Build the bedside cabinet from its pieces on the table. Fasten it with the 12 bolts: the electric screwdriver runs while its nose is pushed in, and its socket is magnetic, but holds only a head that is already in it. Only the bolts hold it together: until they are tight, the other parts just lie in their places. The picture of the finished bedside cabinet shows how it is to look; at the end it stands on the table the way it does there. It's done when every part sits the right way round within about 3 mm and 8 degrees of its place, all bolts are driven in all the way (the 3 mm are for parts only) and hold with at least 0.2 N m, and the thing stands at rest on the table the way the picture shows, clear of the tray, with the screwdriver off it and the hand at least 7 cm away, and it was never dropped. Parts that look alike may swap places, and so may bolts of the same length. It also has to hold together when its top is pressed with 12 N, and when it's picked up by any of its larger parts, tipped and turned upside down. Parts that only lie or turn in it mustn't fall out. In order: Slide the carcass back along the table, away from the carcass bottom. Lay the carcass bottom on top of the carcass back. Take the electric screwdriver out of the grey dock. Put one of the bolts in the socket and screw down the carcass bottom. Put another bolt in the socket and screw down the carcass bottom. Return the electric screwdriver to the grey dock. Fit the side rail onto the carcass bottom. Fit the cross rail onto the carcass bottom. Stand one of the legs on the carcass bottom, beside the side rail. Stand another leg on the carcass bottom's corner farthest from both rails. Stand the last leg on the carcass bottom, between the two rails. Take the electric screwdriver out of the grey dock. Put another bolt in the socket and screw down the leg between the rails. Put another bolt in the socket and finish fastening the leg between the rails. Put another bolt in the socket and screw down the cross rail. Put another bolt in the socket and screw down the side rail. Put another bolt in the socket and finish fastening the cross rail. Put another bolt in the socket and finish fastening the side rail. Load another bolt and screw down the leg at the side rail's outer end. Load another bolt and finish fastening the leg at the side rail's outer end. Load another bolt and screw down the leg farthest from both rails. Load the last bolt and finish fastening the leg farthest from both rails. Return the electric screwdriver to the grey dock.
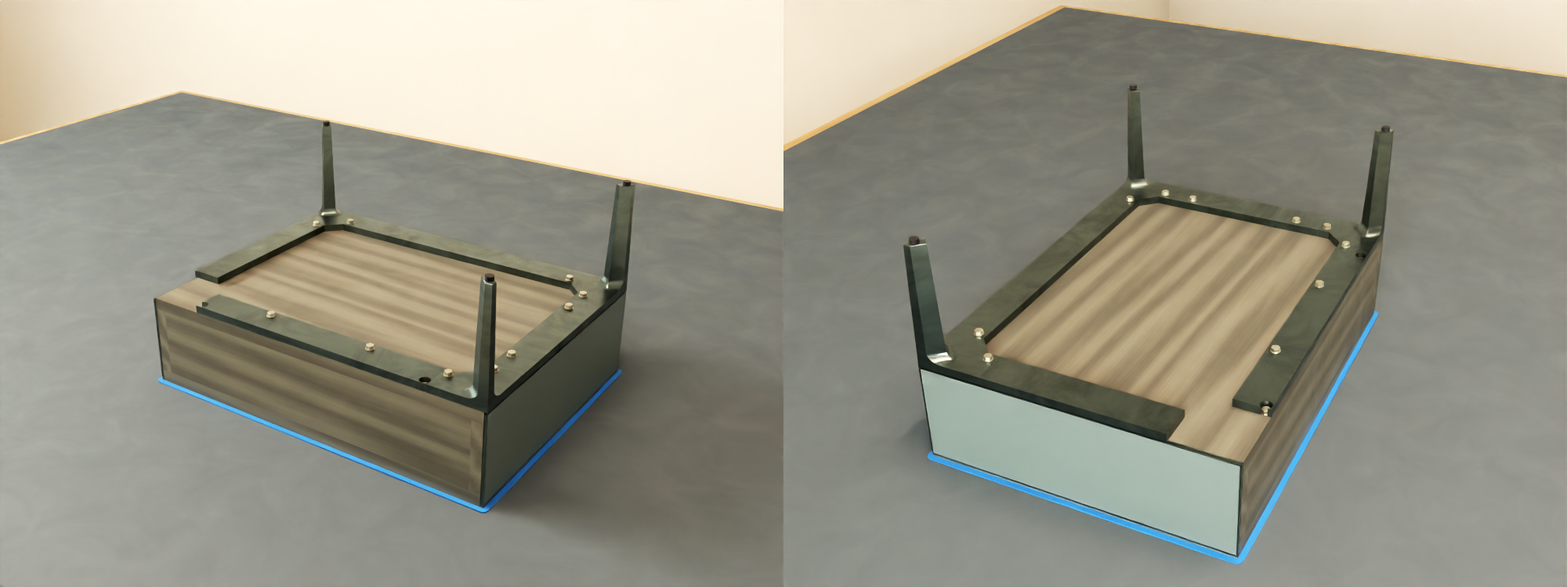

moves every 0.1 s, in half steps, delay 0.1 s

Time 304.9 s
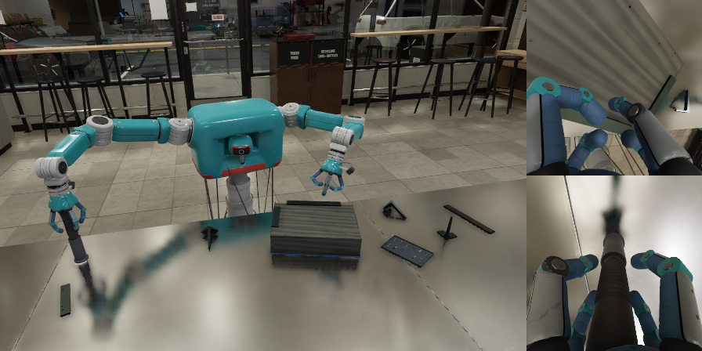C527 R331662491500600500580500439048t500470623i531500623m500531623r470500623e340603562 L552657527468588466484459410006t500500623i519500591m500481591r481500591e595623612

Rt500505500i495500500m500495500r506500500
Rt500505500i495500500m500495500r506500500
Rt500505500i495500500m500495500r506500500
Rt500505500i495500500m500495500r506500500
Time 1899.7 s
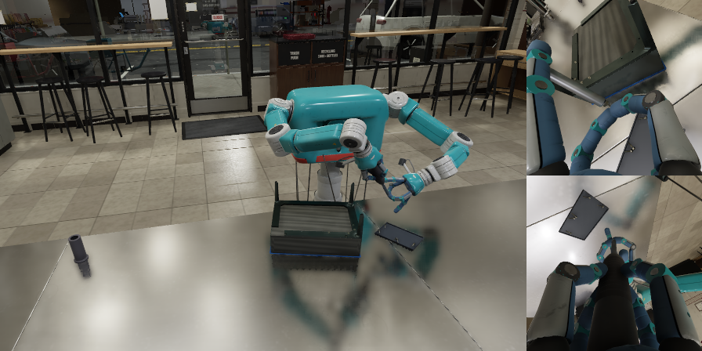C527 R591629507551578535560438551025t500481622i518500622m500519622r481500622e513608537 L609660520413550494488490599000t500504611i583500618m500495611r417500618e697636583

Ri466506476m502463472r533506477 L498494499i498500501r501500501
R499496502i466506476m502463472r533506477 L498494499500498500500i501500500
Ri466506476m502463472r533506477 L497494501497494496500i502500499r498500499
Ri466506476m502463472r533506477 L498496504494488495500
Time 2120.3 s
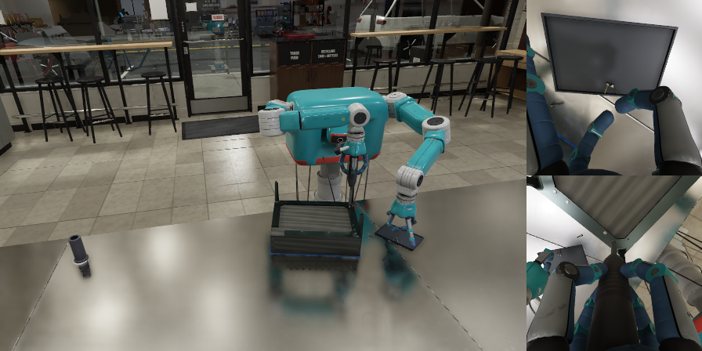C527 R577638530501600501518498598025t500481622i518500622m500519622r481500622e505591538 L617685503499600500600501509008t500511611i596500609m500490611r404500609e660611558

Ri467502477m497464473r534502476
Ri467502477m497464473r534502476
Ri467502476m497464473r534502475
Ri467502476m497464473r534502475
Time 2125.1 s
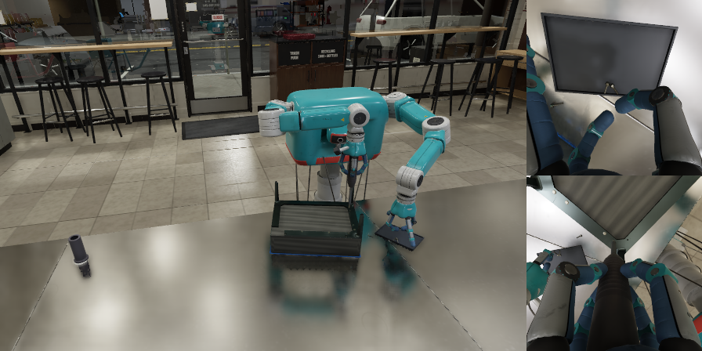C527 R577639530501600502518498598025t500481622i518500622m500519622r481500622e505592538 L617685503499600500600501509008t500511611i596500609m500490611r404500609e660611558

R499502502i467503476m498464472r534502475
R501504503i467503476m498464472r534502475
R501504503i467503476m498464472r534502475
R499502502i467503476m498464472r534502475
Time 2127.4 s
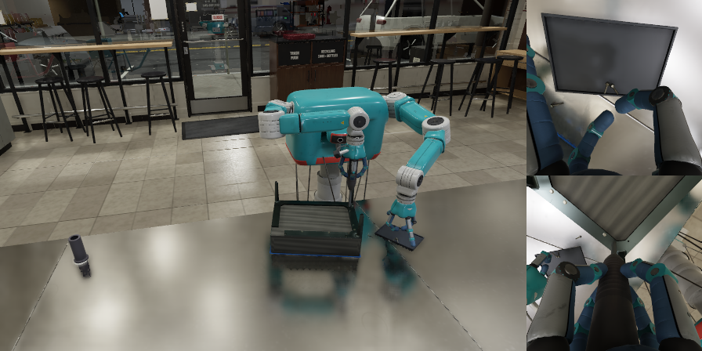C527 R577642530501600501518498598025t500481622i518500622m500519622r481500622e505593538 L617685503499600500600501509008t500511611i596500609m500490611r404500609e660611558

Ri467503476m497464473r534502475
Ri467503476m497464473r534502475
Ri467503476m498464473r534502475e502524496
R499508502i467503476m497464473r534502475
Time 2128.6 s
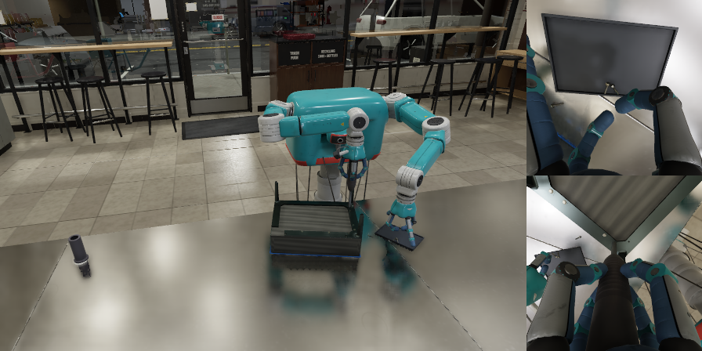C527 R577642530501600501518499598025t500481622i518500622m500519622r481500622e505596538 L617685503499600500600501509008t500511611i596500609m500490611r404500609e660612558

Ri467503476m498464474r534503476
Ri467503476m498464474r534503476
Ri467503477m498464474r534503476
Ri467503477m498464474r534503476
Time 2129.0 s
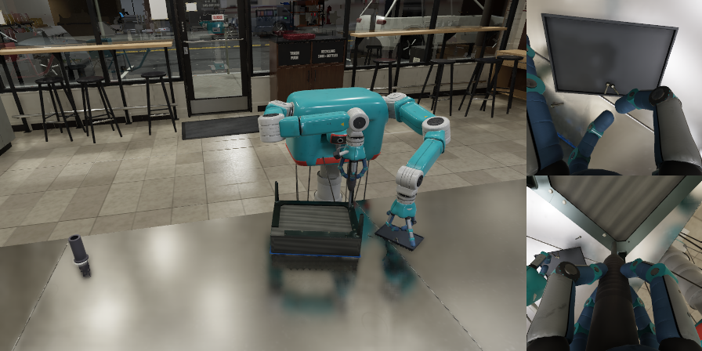C527 R577643530501600501518499598025t500481622i518500622m500519622r481500622e505596538 L617685503499600500600501509008t500511611i596500609m500490611r404500609e660612558

R499512502i467503477m498464474r534503476
Ri467503476m498464474r534503476
Ri467503476m498464474r534503476
Ri467503477m498464474r534503476
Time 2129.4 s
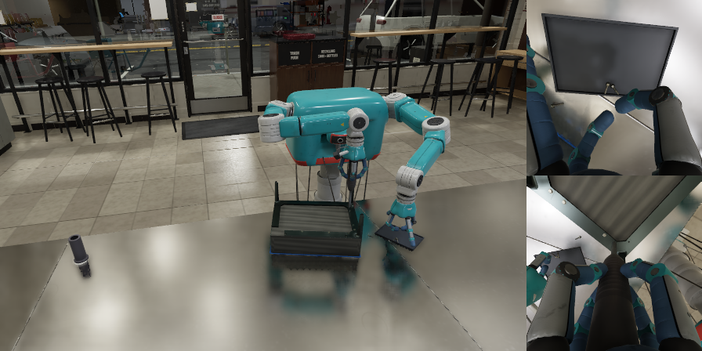C527 R577643530501600501518499598025t500481622i518500622m500519622r481500622e505597538 L617685503499600500600501509008t500511611i596500609m500490611r404500609e660612558

Ri467503477m498464474r534503476
Ri467503477m498464474r534503476
Ri467503476m498464474r534503476
Ri467503476m498464474r534503476
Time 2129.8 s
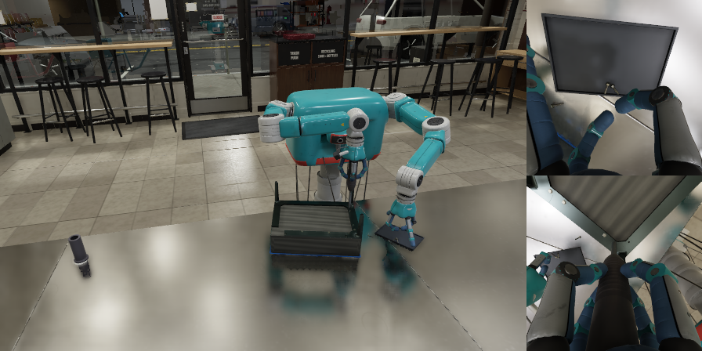C527 R577643530501600501518499598025t500481622i518500622m500519622r481500622e505597538 L617685503499600500600501509008t500511611i596500609m500490611r404500609e660612558

R499510502i467503477m498464474r534503476
R499512502i467503477m498464474r534503476
Ri467503477m498464474r534503476
Ri467503476m498464474r534503476
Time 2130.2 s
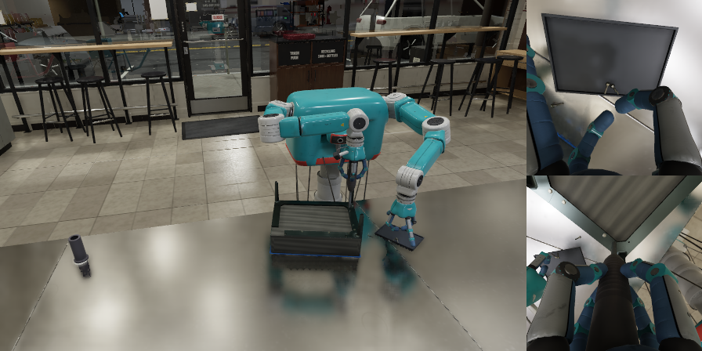C527 R577643530501600501518499598025t500481622i518500622m500519622r481500622e505597538 L617685503499600500600501509008t500511611i596500609m500490611r404500609e660612558

Ri467503476m498464474r534503476
Ri467503477m498464474r534503476
Ri467503477m498464474r534503476
Ri467503477m498464474r534503476
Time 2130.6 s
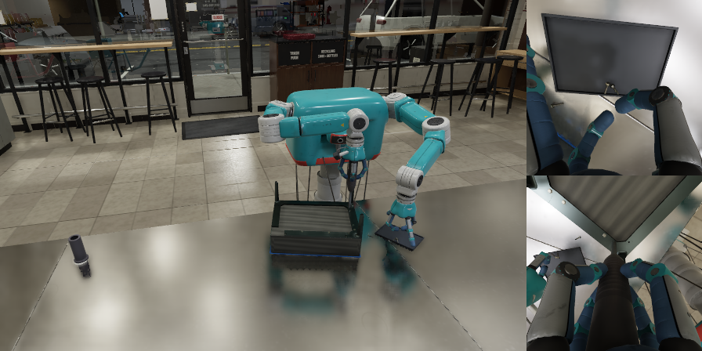C527 R577643530501600501518499598025t500481622i518500622m500519622r481500622e505597537 L617685503499600500600501509008t500511611i596500609m500490611r404500609e660612558

Ri467503476m498464474r534503476
R499512502i467503476m498464474r534503476
Ri467503477m498464474r534503476
Ri467503477m498464474r534503476
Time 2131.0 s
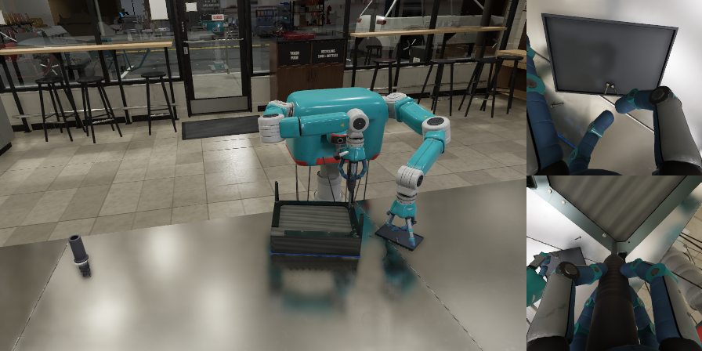C527 R577643530501600501518499598025t500481622i518500622m500519622r481500622e505597537 L617685503499600500600501509008t500511611i596500609m500490611r404500609e660612558

Ri467503477m498464474r534503476
Ri467503476m498464474r534503476
Ri467503476m498464474r534503476
Ri467503477m498464474r534503476
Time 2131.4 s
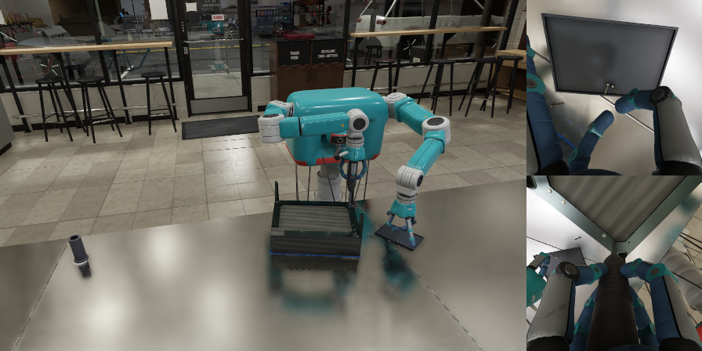C527 R577644530501600501518499598025t500481622i518500622m500519622r481500622e505597537 L617685503499600500600501509008t500511611i596500609m500490611r404500609e660612558

Ri467503477m498464474r534503476
Ri467503476m498464473r534503476
R499512502i467503476m498464473r534503476
Ri467503477m498464474r534503476
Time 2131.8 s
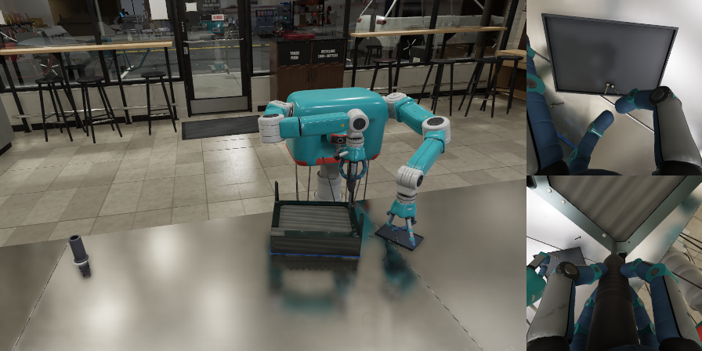C527 R577644530501600501518499598025t500481622i518500622m500520622r481500622e505597537 L617685503499600500600501509008t500511611i596500609m500490611r404500609e660612558

Ri467503477m498464474r534503476
Ri467503477m498464474r534503476
Ri467503477m498464474r534503476
Ri467503477m498464474r534503476
Ri467503476m498464473r534503476
Ri467503476m498464473r534503476
Ri467503477m498464474r534503476
Ri467503477m498464474r534503476
Ri467503477m498464474r534503476
Ri467503476m498464473r534503476
Ri467503476m498464473r534503476
Ri467503477m498464474r534503476
Ri467503477m498464474r534503476
Ri467503477m498464474r534503476
Ri467503476m498464473r534503476
Ri467503476m498464473r534503476
Ri467503477m498464474r534503476
Ri467503477m498464474r534503476
Ri467503477m498464474r534503476
Ri467503476m498464473r534503476
Ri467503476m498464473r534503476
Ri467503476m498464473r534503476
Ri467503477m498464474r534503476
Ri467503477m498464474r534503476
Ri467503476m498464473r534503476
Ri467503476m498464473r534503476
Ri467503476m498464473r534503476
Ri467503477m498464474r534503476
Ri467503477m498464474r534503476
Ri467503476m498464473r534503476
Ri467503476m498464473r534503476
Ri467503476m498464473r534503476
Ri467503477m498464474r534503476
Ri467503477m498464474r534503476
Ri467503476m498464473r534503476
Ri467503476m498464473r534503476
Ri467503476m498464473r534503476
Ri467503477m498464474r534503476
Ri467503477m498464474r534503476
Ri467503476m498464473r534503476
Ri467503476m498464473r534503476
Ri467503476m498464473r534503476
Ri467503477m498464474r534503476
Ri467503477m498464474r534503476
Ri467503476m498464473r534503476
Ri467503476m498464473r534503476
Ri467503476m498464473r534503476
Ri467503476m498464473r534503476
Ri467503476m498464473r534503476
Ri467503476m498464473r534503476
Ri467503476m498464473r534503476
Ri467503476m498464473r534503476
Ri467503476m498464473r534503476
Ri467503476m498464473r534503476
Ri467503476m498464473r534503476
Ri467503476m498464473r534503476
Ri467503476m498464473r534503476
Ri467503476m498464473r534503476
Ri467503476m498464473r534503476
Ri467503476m498464473r534503476
Ri467503476m498464473r534503476
Ri467503476m498464473r534503476
Ri467503476m498464473r534503476
Ri467503476m498464473r534503476
Ri467503476m498464473r534503476
Ri467503476m498464473r534503476
Ri467503476m498464473r534503476
Ri467503476m498464473r534503476
Ri467503476m498464473r534503476
Ri467503476m498464473r534503476
Ri467503476m498464473r534503476
Ri467503476m498464473r534503476
Ri467503476m498464473r534503476
Ri467503476m498464473r534503476
Ri467503476m498464473r534503476
Ri467503476m498464473r534503476
Ri467503476m498464473r534503476
Ri467503476m498464473r534503476
Ri467503476m498464473r534503476
Ri467503476m498464473r534503476
Ri467503476m498464473r534503476
Ri467503476m498464473r534503476
Ri467503476m498464473r534503476
Ri467503476m498464473r534503476
Ri467503476m498464473r534503476
Ri467503476m498464473r534503476
Ri467503476m498464473r534503476
Ri467503476m498464473r534503476
Ri467503476m498464473r534503476
Ri467503476m498464473r534503476
Ri467503476m498464473r534503476
Ri467503476m498464473r534503476
Ri467503476m498464473r534503476
Ri467503476m498464473r534503476
Ri467503476m498464473r534503476
Ri467503476m498464473r534503476
Ri467503476m498464473r534503476
Ri467503476m498464473r534503476
Ri467503476m498464473r534503476
Ri467503476m498464473r534503476
Ri467503476m498464473r534503476
Ri467503476m498464473r534503476
Ri467503476m498464473r534503476
Ri467503476m498464473r534503476
Ri467503476m498464473r534503476
Ri467503476m498464473r534503476
Ri467503476m498464473r534503476
Ri467503476m498464473r534503476
Ri467503476m498464473r534503476
Ri467503476m498464473r534503476
Ri467503476m498464473r534503476
Ri467503476m498464473r534503476
Ri467503476m498464473r534503476
Ri467503476m498464473r534503476
Ri467503476m498464473r534503476
Ri467503476m498464473r534503476
Ri467503476m498464473r534503476
Ri467503476m498464473r534503476
Ri467503476m498464473r534503476
Ri467503476m498464473r534503476
Ri467503476m498464473r534503476
Ri467503476m498464473r534503476
Ri467503476m498464473r534503476
Ri467503476m498464473r534503476
Ri467503476m498464473r534503476
Ri467503476m498464473r534503476
Ri467503476m498464473r534503476
Ri467503476m498464473r534503476
Ri467503476m498464473r534503476
Ri467503476m498464473r534503476
Ri467503476m498464473r534503476
Ri467503476m498464473r534503476
Ri467503476m498464473r534503476
Ri467503476m498464473r534503476
Ri467503476m498464473r534503476
Ri467503476m498464473r534503476
Ri467503476m498464473r534503476
Ri467503476m498464473r534503476
Ri467503476m498464473r534503476
Ri467503476m498464473r534503476
Ri467503476m498464473r534503476
Ri467503476m498464473r534503476
Ri467503476m498464473r534503476
Ri467503476m498464473r534503476
Ri467503476m498464473r534503476
Ri467503476m498464473r534503476
Ri467503476m498464473r534503476
Ri467503477m498464473r534503476
Ri467503477m498464473r534503476
Ri467503476m498464473r534503476
Ri467503476m498464473r534503476
Ri467503476m498464473r534503476
Ri467503477m498464473r534503476
Ri467503477m498464473r534503476
Ri467503476m498464473r534503476
Ri467503476m498464473r534503476
Ri467503476m498464473r534503476
Ri467503477m498464473r534503476
Ri467503477m498464473r534503476
Ri467503476m498464473r534503476
Ri467503476m498464473r534503476
Ri467503476m498464473r534503476
Ri467503477m498464473r534503476
Ri467503477m498464473r534503476
Ri467503476m498464473r534503476
Ri467503476m498464473r534503476
Ri467503476m498464473r534503476
Ri467503477m498464473r534503476
Ri467503477m498464473r534503476
Ri467503477m498464473r534503476
Ri467503476m498464473r534503476
Ri467503476m498464473r534503476
Ri467503477m498464473r534503476
Ri467503477m498464473r534503476
Ri467503477m498464473r534503476
Ri467503476m498464473r534503476
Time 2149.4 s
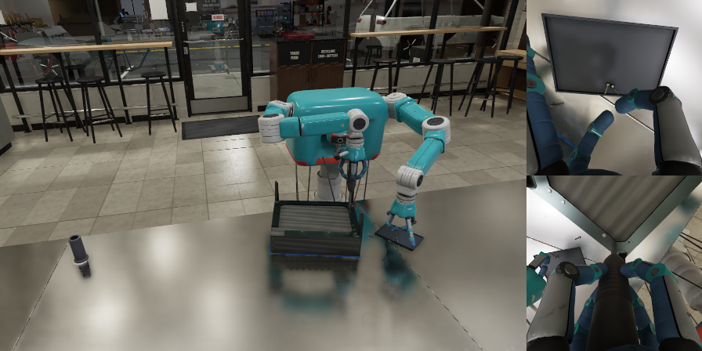C527 R577644530501600501518499598025t500481622i518500622m500520622r481500622e505597537 L617685503499600500600501509008t500511611i596500609m500490611r404500609e660612558

Ri467503476m498464473r534503476
Ri467503477m498464473r534503476
Ri467503477m498464473r534503476
Ri467503477m498464473r534503476
Ri467503476m498464473r534503476
Ri467503476m498464473r534503476
Ri467503477m498464473r534503476
Ri467503477m498464473r534503476
Ri467503477m498464473r534503476
Ri467503476m498464473r534503476
Ri467503476m498464473r534503476
Ri467503477m498464473r534503476
Ri467503477m498464473r534503476
Ri467503477m498464473r534503476
Ri467504476m498464473r534503476
Ri467504476m498464473r534503476
Ri467504477m498464473r534503476
Ri467504477m498464473r534503476
Ri467504477m498464473r534503476
Ri467504476m498464473r534503476
Ri467504476m498464473r534503476
Ri467504477m498464473r534503476
Ri467504477m498464473r534503476
Ri467504477m498464473r534503476
Ri467504476m498464473r534504476
Ri467504476m498464473r534504476
Ri467504477m498464473r534504476
Ri467504477m498464473r534504476
Ri467504477m498464473r534504476
Ri467504476m498464473r534504476
Ri467504476m498464473r534504476
Ri467504477m498464473r534504476
Ri467504477m498464473r534504476
Ri467504477m498464473r534504476
Ri467504476m498464473r534504476
Ri467504476m498464473r534504476
Ri467504477m498464473r534504476
Ri467504477m498464473r534504476
Ri467504477m498464473r534504476
Ri467504476m498464473r534504476
Ri467504476m498464473r534504476
Ri467504477m498464473r534504476
Ri467504477m498464473r534504476 L500500500
Ri467504477m498464473r534504476 L499508502
Ri467504476m498464473r534504476 L499518502
Ri467504476m498464473r534504476 L502530501
Ri467504477m498464473r534504476 L502538501500502500500
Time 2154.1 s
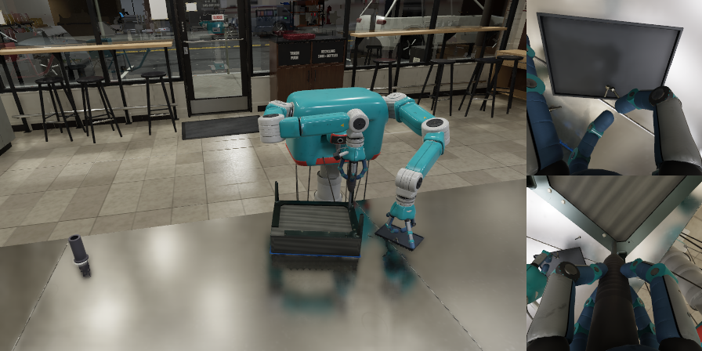C527 R577644530501600501518499598025t500481622i518500622m500520622r481500622e505597537 L617689503499600500600501509008t500511611i596500609m500490611r404500609e660614558

Ri467504477m498464473r534504476 L501536503
Ri467504477m498464473r534504476 L499528502
Ri467504477m498464473r534504476 L500516500
Ri467504476m498464473r534504476 L502508501
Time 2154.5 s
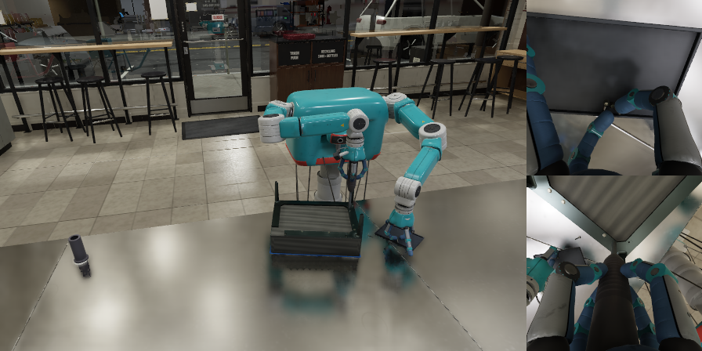C527 R577644530501600501518499598025t500481622i518500622m500520622r481500622e505597537 L617696504499600500600501508008t500511611i596500609m500490611r404500609e658619559

Ri467504476m498464473r534504476 L504502500
Ri467504477m498464473r534504476 L506498501
Ri467504477m498464473r534504476 L507500499
Ri467504477m498464473r534504476 L507500499
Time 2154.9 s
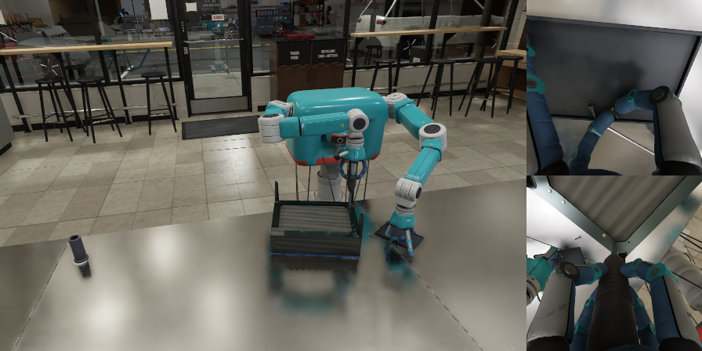C527 R577644530501600501518499598025t500481622i518500622m500520622r481500622e505597537 L618697504499600500600501508007t500511611i596500609m500490611r404500609e659619559

Ri467504477m498464473r534504476 L506500501
Ri467504477m498464473r534504476 L506500501
Ri467504476m498464473r534504476 L506498501
Ri467504477m498464473r534504476
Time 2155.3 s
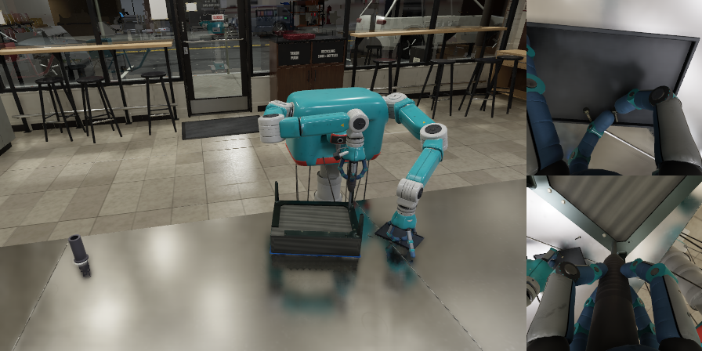C527 R577644530501600501518499598025t500481622i518500622m500520622r481500622e505597537 L620697504499600500600501508007t500511611i596500609m500490611r404500609e660619559

Ri467504477m498464473r534504476 L500492500
Ri467504477m498464473r534504476 L498488499
Ri467504476m498464473r534504476 L498484499
Ri467504476m498464473r534504476 L498482499500506500500
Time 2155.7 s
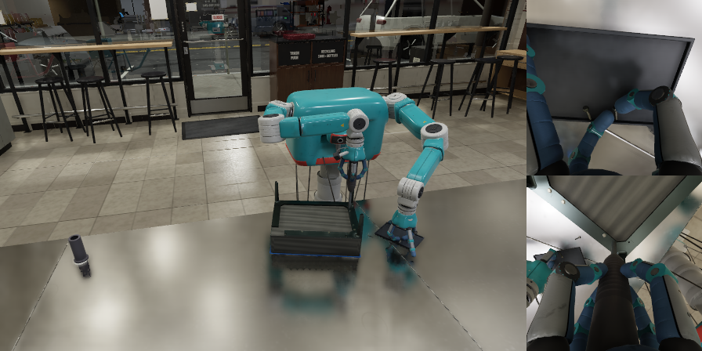C527 R577644530501600501518499598025t500481622i518500622m500520622r481500622e505597537 L620696504499600500600501509007t500511611i596500609m500490611r404500609e660618559

Ri467504477m498464473r534504476 L498482499500518500500
Ri467504477m498464473r534504476 L497484496500532500500
Ri467504477m498464473r534504476 L497484496500540500500
Ri467504476m498464473r534504476 L497486496500544500500
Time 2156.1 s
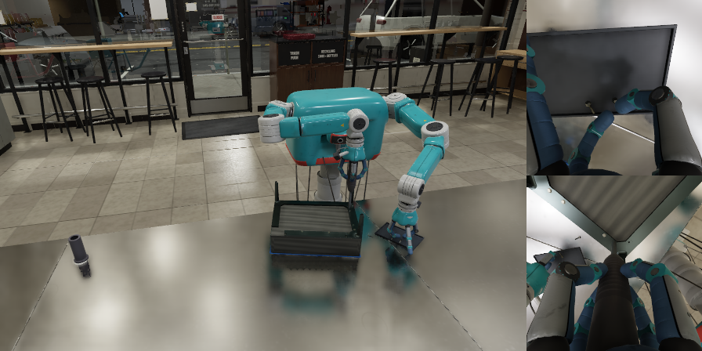C527 R577644530501600501518499598025t500481622i518500622m500520622r481500622e505597537 L619693503499600500599501487007t500511611i596500609m500490611r404500609e660617559

Ri467504476m498464473r534504476 L498486495500546500500
Ri467504477m498464473r534504476 L496486495500548500500
Ri467504477m498464473r534504476 L496486495500546500500
Ri467504477m498464473r534504476 L497486496500544500500
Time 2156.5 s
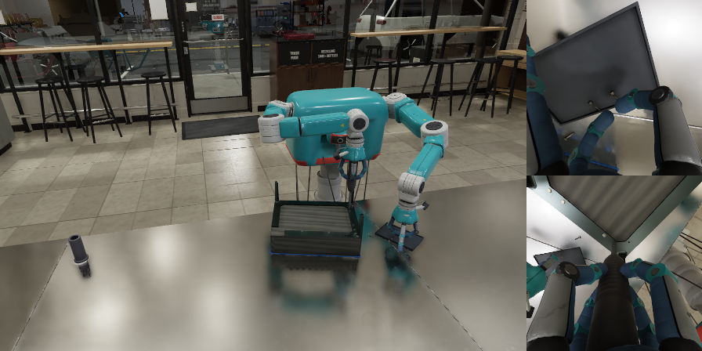C527 R577644530501600501518499598025t500481622i518500622m500520622r481500622e505597537 L619690502500600501588501453007t500511611i596500609m500490611r404500609e659616559

Ri467504476m498464473r534504476 L498488495500542500500
Ri467504476m498464473r534504476 L497490496500534500500
Ri467504477m498464473r534504476 L498490499500522500500
Ri467504477m498464473r534504476 L500492500498514499500
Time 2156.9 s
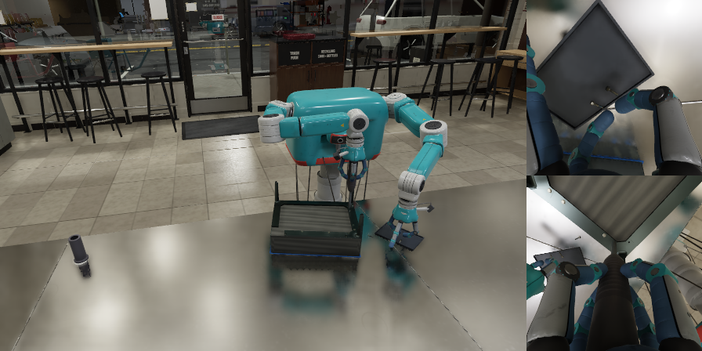C527 R577644530501600501518499598025t500481622i518500622m500520622r481500622e505597537 L618688501500600501574501432007t500511611i596500609m500490611r404500609e659615558

Ri467504477m498464473r534504476
Ri467504476m498464473r534504476
Ri467504476m498464473r534504476
Ri467504477m498464473r534504476
Ri467504477m498464473r534504476
Ri467504477m498464473r534504476
Ri467504476m498464473r534504476
Ri467504476m498464473r534504476
Ri467504476m498464473r534504476
Ri467504477m498464473r534504476
Ri467504477m498464473r534504476
Ri467504476m498464473r534504476
Ri467504476m498464473r534504476
Ri467504476m498464473r534504476
Ri467504477m498464473r534504476
Ri467504477m498464473r534504476
Ri467504476m498464473r534504476
Ri467504476m498464473r534504476
Ri467504476m498464473r534504476
Ri467504477m498464473r534504476
Ri467504477m498464473r534504476
Ri467504476m498464473r534504476 L500500500500498500500
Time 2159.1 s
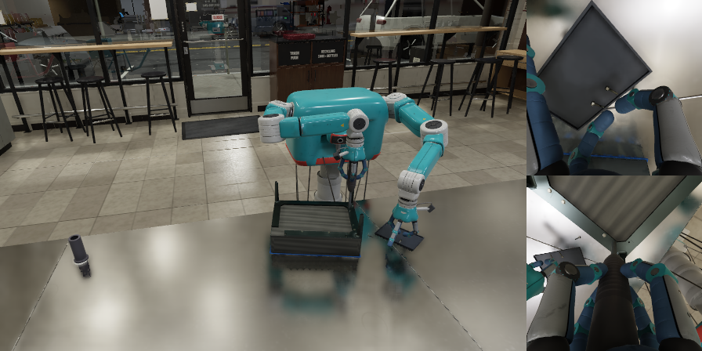C527 R577644530501600501518499598025t500481622i518500622m500520622r481500622e505597537 L618688501500600500572500430007t500511611i596500609m500490611r404500609e659615558

Ri467504476m498464473r534504476 L499506502500494500500
Ri467504476m498464473r534504476 L501518503500488500500
Ri467504477m498464473r534504476 L502532501500484500500
Ri467504477m498464473r534504476 L500534500500486500500
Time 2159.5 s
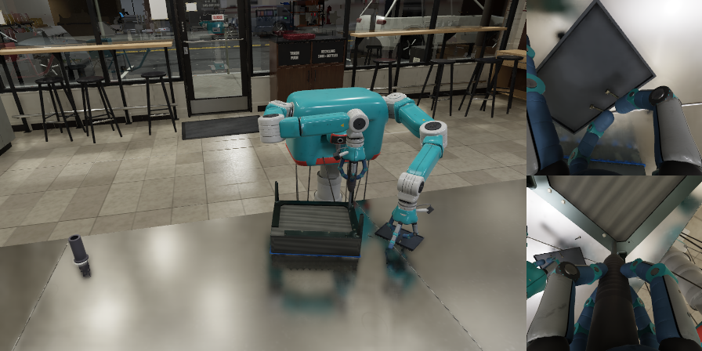C527 R577644530501600501518499598025t500481622i518500622m500520622r481500622e505597537 L619693502500600500577500437007t500511611i596500609m500490611r404500609e658618559

Ri467504476m498464473r534504476 L500526500500492500500
Ri467504476m498464473r534504476 L502518501500496500500
Ri467504476m498464473r534504476 L500512500
Ri467504477m498464473r534504476 L498506499
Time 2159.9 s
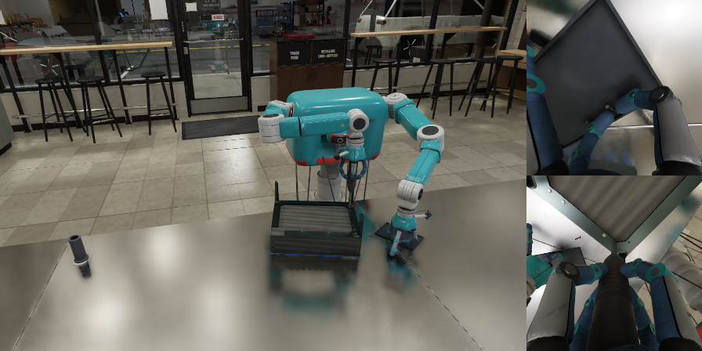C527 R577644530501600501518499598025t500481622i518500622m500520622r481500622e505597537 L619697502500600500580500440007t500510611i596500609m500490611r404500609e657621559

Ri467504477m498464473r534504476
Ri467504477m498464473r534504476 Lm500499501
Ri467504476m498464473r534504476 Lt500500501
Ri467504476m498464473r534504476
Ri467504476m498464473r534504476 Lt500500502m500498502
Ri467504477m498464473r534504476 Lt500501502
Ri467504477m498464473r534504476
Ri467504476m498464473r534504476 Lm500498502
Ri467504476m498464473r534504476 Lt500502502
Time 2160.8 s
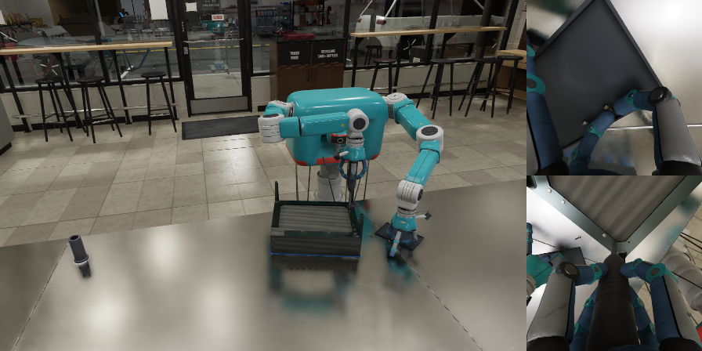C527 R577644530501600501518499598025t500481622i518500622m500519622r481500622e505597537 L619697501500600500580500440006t500509611i596500609m500491611r404500609e656621559

Ri467504476m498464473r534504476
Ri467504477m498464473r534504476 Lm500497503
Ri467504477m498464473r534504476
Ri467504476m498464473r534504476 Lt500503503
Ri467504476m498464473r534504476
Ri467504476m498464473r534504476
Ri467504477m498464473r534504476
Ri467504477m498464473r534504476 Lt500503503m500496503
Ri467504476m498464473r534504476
Ri467504476m498464473r534504476
Ri467504476m498464473r534504476 Lt500504503
Ri467504477m498464473r534504476
Ri467504477m498464473r534504476 Lt500501503m500498503
Ri467504477m498464473r534504476 Lt500496501m500504501
Ri467504476m498464473r534504476 L499504502
Ri467504476m498464473r534504476 Lt500495500m500505500
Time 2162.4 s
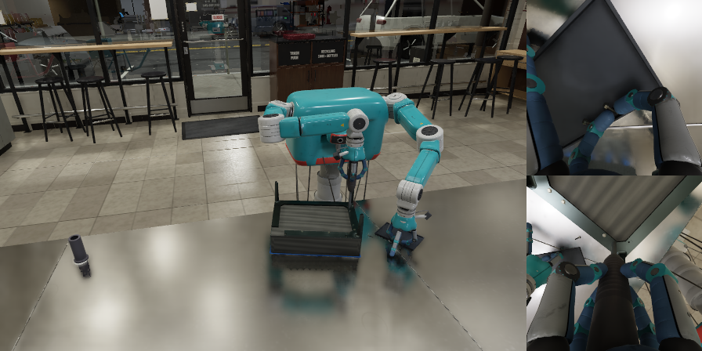C527 R577644530501600501518499598025t500481622i518500622m500519622r481500622e505597537 L619697501500600500580500440005t500509611i596500609m500491611r404500609e656621559

Ri467504476m498464473r534504476 L501504503t500499499m500501499
Ri467504477m498464473r534504476 Lt500498498i498500502m500504497r501500501
Ri467504477m498464473r534504476 Li495500504m500505496r503500503
Ri467504476m498464473r534504476 L501500503r504500504
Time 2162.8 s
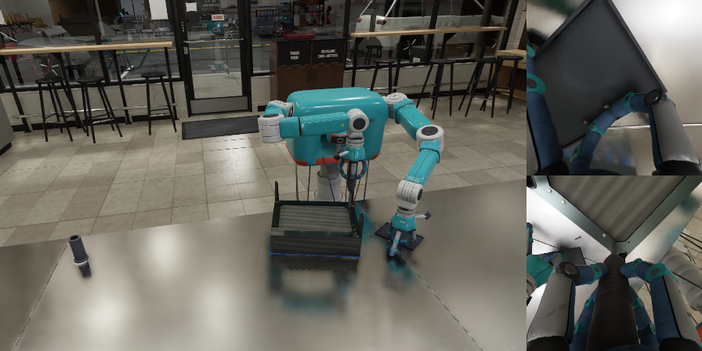C527 R577644530501600501518499598025t500481622i518500622m500520622r481500622e505597537 L618698501500600500580500440000t500505610i596500609m500494610r404500609e656621559

Ri467504476m498464473r534504476 L501496503i495500504m500504498r505500504
Ri467504476m498464473r534504476 L501490503t500497499i495500504
Ri467504477m498464473r534504477 L499482502t500497498i495500504m500505497r503500502
Ri467504477m498464473r534504477 L498478499t500496498i494500504m500506496r502500501
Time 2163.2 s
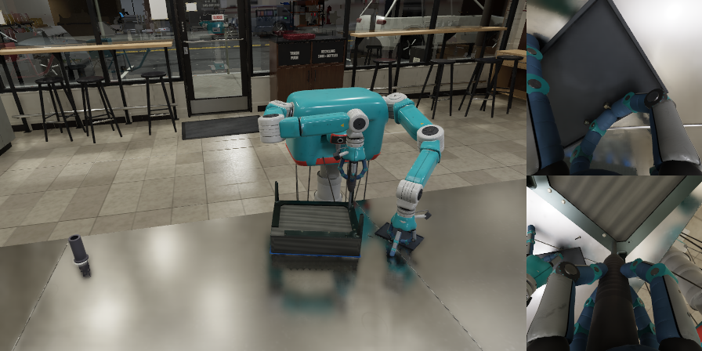C527 R577644530501600501518499598025t500481622i518500622m500520622r481500622e505597537 L619697502500600500580500440000t500505610i589500614m500494610r411500615e657620559

Ri467504476m498464473r534504476 L498478499t500496497i495500503m500507495r502500501
Ri467504477m498464473r534504476 L500476500i496500503
Ri467504477m498464473r534504476 L499472502i495500503r499500499
Ri467504476m498464473r534504476 L499478502
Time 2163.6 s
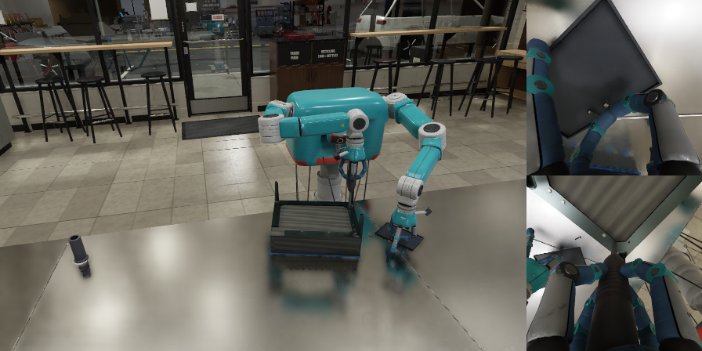C527 R577644530501600501518499598025t500481622i518500622m500520622r481500622e505597537 L618692502500600500580500440000t500505610i584500618m500494611r418500619e659617559

Ri467504476m498464473r534504476 Li499500501r497500498
Ri467504477m498464473r534504476 Li499500500
Ri467504477m498464473r534504476 Lr497500498
Ri467504476m498464473r534504476 Li500500499
Ri467504476m498464473r534504476 Li498500501
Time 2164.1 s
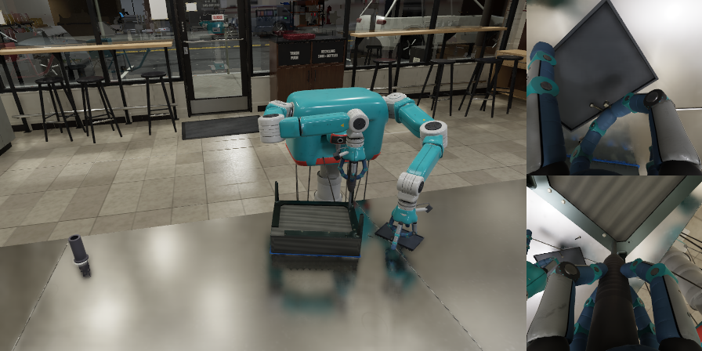C527 R577644530501600501518499598025t500481622i518500622m500520622r481500622e505597537 L618690502500600500580500440000t500505610i580500620m500494611r418500620e659616559

Ri467504477m498464473r534504476 Li496500502
Ri467504477m498464473r534504476 Li495500502
Ri467504477m498464473r534504476 Li497500501
Ri467504476m498464473r534504476 Li498500501
Ri467504476m498464473r534504476
Ri467504476m498464473r534504476
Ri467504477m498464473r534504476
Ri467504477m498464473r534504476
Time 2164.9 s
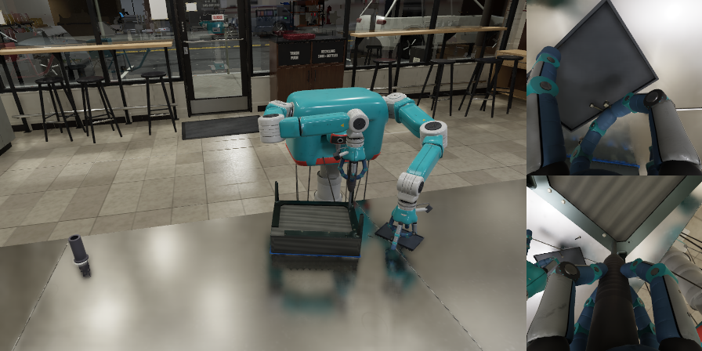C527 R577644530501600501518499598025t500481622i518500622m500520622r481500622e505597537 L618690502500600500580500440000t500505610i575500622m500494611r418500619e659616559

Ri467504477m498464473r534504476
Ri467504476m498464473r534504476
Ri467504476m498464473r534504476
Ri467504476m498464473r534504476
Ri467504477m498464473r534504476
Ri467504477m498464473r534504476
Ri467504477m498464473r534504476
Ri467504476m498464473r534504476
Ri467504476m498464473r534504476
Ri467504477m498464474r534504477
Ri467504477m498464473r534504476 L500496500500502500500
Ri467504477m498464473r534504476 L500492500499506502500
Ri467504476m498464473r534504476 L499490502498512504500
Ri467504476m498464473r534504476 L500492504495522504500
Ri467504477m498464474r534504477 L499492506495528506500
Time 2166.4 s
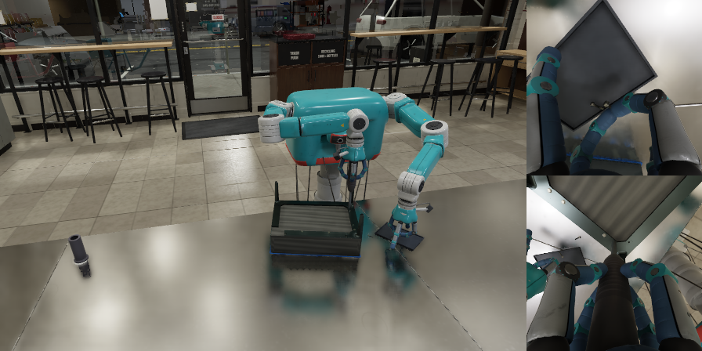C527 R577644530501600501518499598025t500481622i518500622m500520622r481500622e505597537 L618689502498600499575501434000t500505610i575500622m500494611r418500619e661615559

Ri467504477m498464473r534504476 L499490506494532508500
Ri467504477m498464473r534504476 L499488506492534507500
Ri467504476m498464473r534504476 L498490508492534507500
Ri467504476m498464473r534504476 L495490509495534506500
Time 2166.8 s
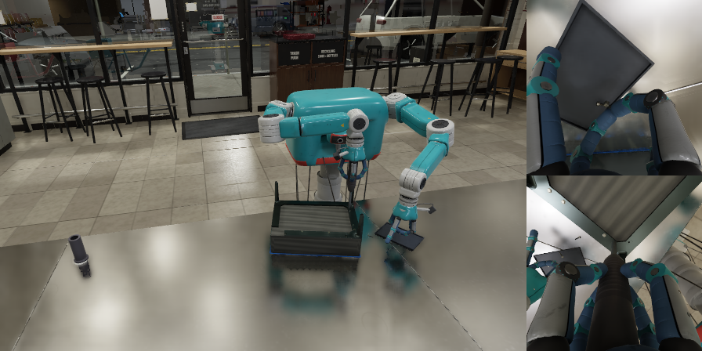C527 R577644530501600501518499598025t500481622i518500622m500520622r481500622e505597537 L618688504493600495557500418000t500505610i575500622m500494611r418500619e667614560

Ri467504477m498464473r534504476 L498490508495536506500
Ri467504477m498464473r534504476 L499490506494536508500
Ri467504477m498464473r534504476 L502490505492534507500
Ri467504477m498464474r534504477 L499488506492534507500
